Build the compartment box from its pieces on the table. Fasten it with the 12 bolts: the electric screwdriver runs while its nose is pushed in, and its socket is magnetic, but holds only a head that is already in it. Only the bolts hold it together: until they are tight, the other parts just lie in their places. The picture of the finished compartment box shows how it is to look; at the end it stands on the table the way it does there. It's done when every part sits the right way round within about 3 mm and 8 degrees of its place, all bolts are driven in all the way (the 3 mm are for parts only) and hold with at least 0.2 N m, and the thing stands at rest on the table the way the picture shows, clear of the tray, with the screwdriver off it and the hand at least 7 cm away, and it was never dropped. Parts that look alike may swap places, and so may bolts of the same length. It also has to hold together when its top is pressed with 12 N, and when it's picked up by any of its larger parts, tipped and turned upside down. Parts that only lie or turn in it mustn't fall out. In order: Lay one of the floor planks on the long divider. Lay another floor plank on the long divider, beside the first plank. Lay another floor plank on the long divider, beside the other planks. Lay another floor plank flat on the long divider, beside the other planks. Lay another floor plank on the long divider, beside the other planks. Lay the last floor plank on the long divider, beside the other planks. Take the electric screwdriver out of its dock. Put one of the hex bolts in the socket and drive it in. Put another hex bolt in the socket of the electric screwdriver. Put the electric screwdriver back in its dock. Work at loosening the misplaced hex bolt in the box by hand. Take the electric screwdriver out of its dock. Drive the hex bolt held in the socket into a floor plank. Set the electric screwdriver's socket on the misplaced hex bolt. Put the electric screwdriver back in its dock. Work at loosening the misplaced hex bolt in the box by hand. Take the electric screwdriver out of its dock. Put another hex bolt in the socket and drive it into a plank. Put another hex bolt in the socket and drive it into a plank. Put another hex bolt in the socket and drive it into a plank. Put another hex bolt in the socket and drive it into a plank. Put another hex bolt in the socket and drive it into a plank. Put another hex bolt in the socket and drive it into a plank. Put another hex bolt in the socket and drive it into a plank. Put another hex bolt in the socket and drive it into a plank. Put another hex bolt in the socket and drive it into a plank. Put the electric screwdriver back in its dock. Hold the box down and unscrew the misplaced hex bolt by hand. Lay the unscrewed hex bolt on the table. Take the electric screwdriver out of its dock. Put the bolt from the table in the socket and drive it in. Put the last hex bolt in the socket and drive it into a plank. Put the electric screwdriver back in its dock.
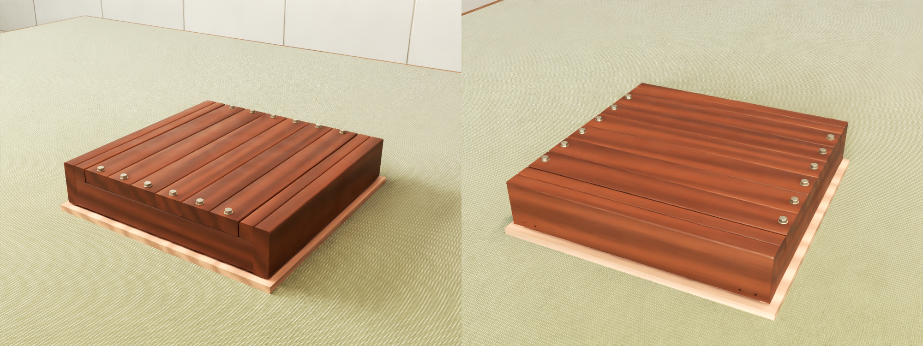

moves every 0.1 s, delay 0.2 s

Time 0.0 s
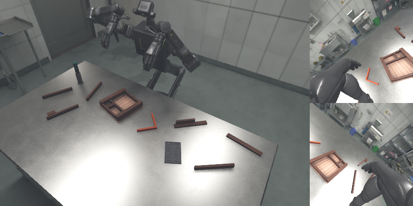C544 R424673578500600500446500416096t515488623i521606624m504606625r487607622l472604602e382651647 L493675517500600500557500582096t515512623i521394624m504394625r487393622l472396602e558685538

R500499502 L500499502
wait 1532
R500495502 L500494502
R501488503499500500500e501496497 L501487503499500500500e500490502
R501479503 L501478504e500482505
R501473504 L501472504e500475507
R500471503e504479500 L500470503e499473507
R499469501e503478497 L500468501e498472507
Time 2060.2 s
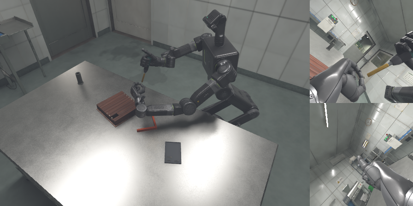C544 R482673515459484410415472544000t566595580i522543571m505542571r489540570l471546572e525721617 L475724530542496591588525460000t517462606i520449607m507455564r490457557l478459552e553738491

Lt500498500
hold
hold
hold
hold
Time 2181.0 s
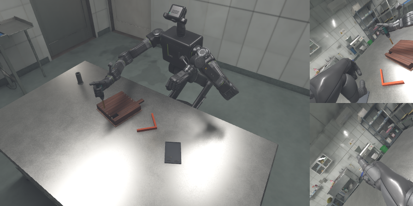C544 R419705480528500404404495472000t565595580i522543570m505542570r489540570l471546572e441720609 L524700483475595483580531551005t517468606i518438608m506457574r490460566l479461560e615712501

hold
R500499502
R499499503500500500500
R497498504499500499500
R495497505498500498500
R495498505498500498500
R495498506498500498500
R495498506498500498500e503506501
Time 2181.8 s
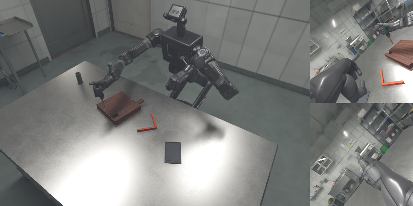C544 R418705481528498404404496472000t565595580i522543570m505542570r489540570l471546572e441721609 L524700483475595483580531551005t517468606i518438608m506457574r490460566l479461560e615712501

R496499505
R498501504499500499500
R499501503
R501501502
R501500501
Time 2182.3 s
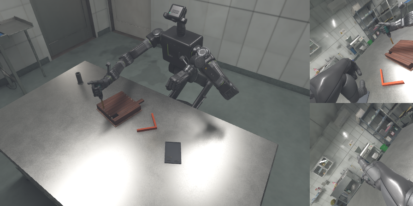C544 R416705483528494404404498472000t565595580i522543570m505542570r489540570l471546572e442724610 L524700483475595483580531551005t517468606i518438608m506457574r490460566l479461560e616712501

hold
hold
hold
hold
hold
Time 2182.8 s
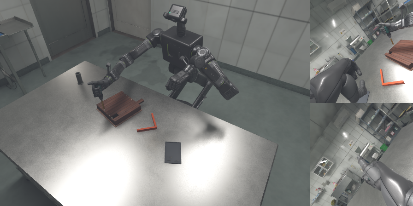C544 R416706483528493404404498472000t565595580i522543570m505542570r489540570l471546572e442725610 L524700483475595483580531551005t517468606i518438608m506457574r490460566l479461560e616712501

hold
R500497502
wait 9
R501498502
hold
hold
R501499501
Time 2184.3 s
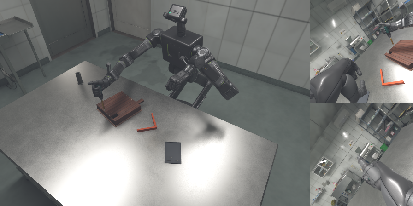C544 R416705483528493404404498472000t565595580i522543570m505542570r489540570l471546572e442724610 L524700483475595483580531551005t517468606i518438608m506457574r490460566l479461560e616712501

hold
hold
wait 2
R500498502
R500499502
R500501502
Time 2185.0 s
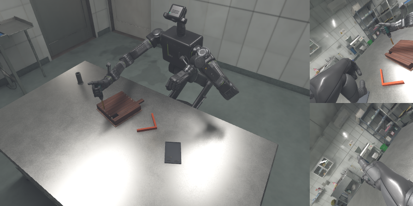C544 R416706483528493404404498472000t565595580i522543570m505542570r489540570l471546572e442725610 L524700483475595483580531551005t517468606i518438608m506457574r490460566l479461560e616712501

R500502502
hold
hold
hold
hold
hold
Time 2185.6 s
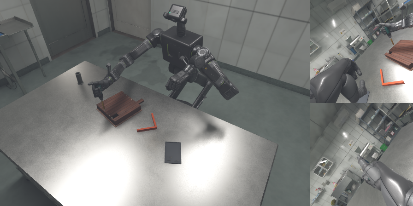C544 R416707483528493404404498472000t565595580i522543570m505542570r489540570l471546572e442725611 L524700483475595483580531551005t517468606i518438608m506457574r490460566l479461560e616712501

hold
hold
hold
hold
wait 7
R501500502
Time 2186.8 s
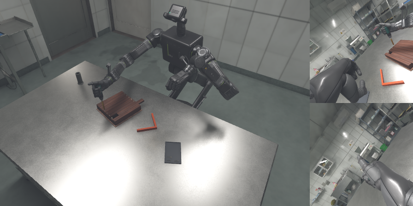C544 R416707483528493404404498472000t565595580i522543570m505542570r489540570l471546572e442725611 L524700483475595483580531551005t517468606i518438608m506457574r490460566l479461560e616712501

R501502502
R501503501
R501503501
R501502501
R500501502
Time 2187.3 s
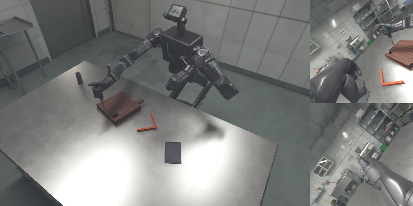C544 R416708483528493404404498472000t565595580i522543570m505542570r489540570l471546572e443726611 L524700483475595483580531551005t517468606i518438608m506457574r490460566l479461560e616712501

R500500501
R500501501
hold
hold
R500499501
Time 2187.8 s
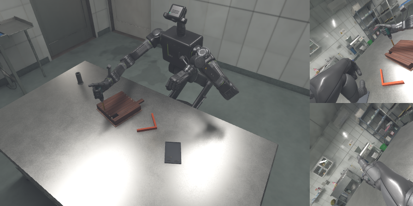C544 R416710483528493404404498472000t565595580i522543570m505542570r489540570l471546572e444727610 L524700483475595483580531551005t517468606i518438608m506457574r490460566l479461560e616712501

hold
hold
hold
R500499502
R500500502
R500503501
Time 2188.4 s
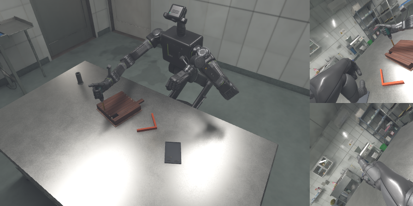C544 R416710483528494404404498472000t565595580i522543570m505542570r489540570l471546572e444727610 L524700483475595483580531551005t517468606i518438608m506457574r490460566l479461560e616712501

R500504501
R500505501500500499500 L500499501
R500505501
hold
hold
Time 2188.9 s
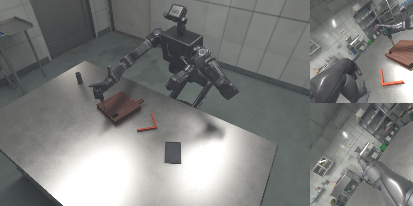C544 R417710483528494404404498472000t565595580i522543570m505542570r489540570l471546572e444727610 L524700483475595483580531551005t517468606i518438608m506457574r490460566l479461560e616712501

R499503501
hold
R499504501
R499505502
hold
